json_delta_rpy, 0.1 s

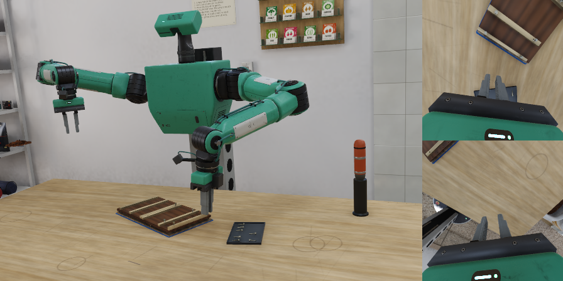R 482 -292 272, -1 0 -100, 70 -71 -1, 24. L 680 361 77, 0 -10 -100, -100 6 0, 13. Base. Camera 1797 937 528, -88 -43 -19, -42 90 -8

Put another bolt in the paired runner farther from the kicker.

{"left": {"position": {"x": 0.5, "y": 12.1, "z": -1.5}, "rotation": {"roll": -3.8, "pitch": -0.1, "yaw": 1.6}}}
